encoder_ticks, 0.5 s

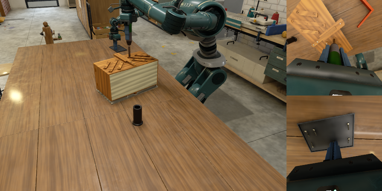R joints 75 48 -92 60 -92 74 162, 550 -403 778, 0 0 -100, -51 86 0, 2. L joints 99 43 -79 97 -81 106 36, 463 198 1048, 0 0 -100, -34 -94 -1, 31. Torso joints 352. Base. Camera 506 1301 1373, -9 -84 -53, -99 11 0
2903,2593,1005,2728,1000,2891,3887,2,3178,2536,1146,3153,1128,3256,2460,31,352,0,0,2048

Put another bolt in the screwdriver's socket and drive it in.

2939,2633,1020,2833,1012,2929,3873,0,3248,2533,1088,3139,1175,3239,2452,1,351,0,0,2048
